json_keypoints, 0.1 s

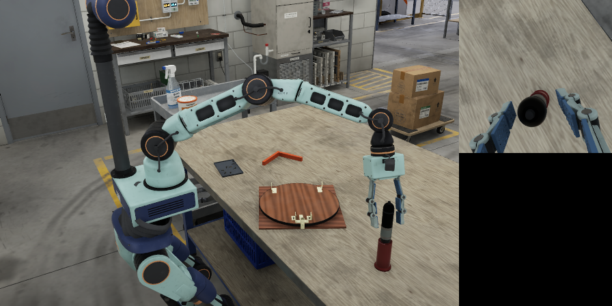R 512 -512 929, -9 -30 -95, -96 29 0, 64. Base. Camera -314 -1274 1635, 38 83 -41, 90 -44 -6
{"arm": {"points": [523.3, -476.5, 1042.8, 552.2, -524.5, 928.7, 471.8, -500.0, 928.9]}, "base": [0.0, 0.0, 0.000]}

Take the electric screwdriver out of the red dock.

{"arm": {"points": [523.1, -476.2, 1043.3, 552.1, -524.5, 929.3, 471.7, -500.0, 929.4]}}
